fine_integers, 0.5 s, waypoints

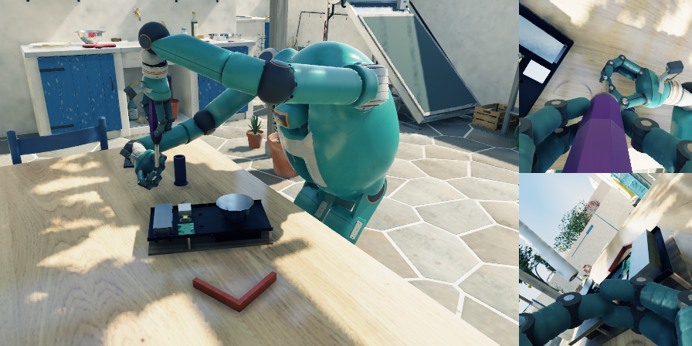R 574 -44 111, 0 100 0, 62 0 -78, 0, tips 0 -5 129, 12 4 130, -12 4 130. L 577 -9 270, -2 -27 -96, 23 -94 26, 22, tips 0 19 145, 12 -21 146, -12 -20 146. Base. Camera 892 1031 590, -48 -78 -39, -86 52 1
57391,-4447,11100,-15060,-5294,-5229,0,0,-482,12851,1152,422,12964,-1151,414,12995,57722,-874,26969,28563,3244,-725,2237,0,1927,14471,1151,-2090,14604,-1151,-1951,14597,0,0,0

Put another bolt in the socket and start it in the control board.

57349,-4384,11107,-15059,-5298,-5233,0,0,-335,12752,1152,259,12867,-1151,269,12873,58168,-910,25369,28562,3318,-713,774,0,424,13869,1151,-598,14089,-1151,-849,14200,0,-39,0
